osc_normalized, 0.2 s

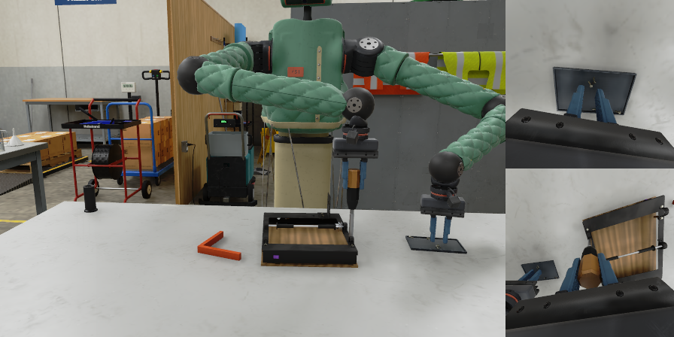R 799 119 205, 3 0 -100, 0 -100 0, 31. L 710 382 29, 0 0 -100, -24 -97 0, 22. Camera 1870 -38 475, -97 -10 -21, -10 99 0

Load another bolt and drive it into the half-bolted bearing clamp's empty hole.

[0.004, -0.001, -0.003, 0.000, 0.000, 0.000, 0.62, 0.000, 0.000, 0.000, 0.000, 0.000, 0.000, 0.60]
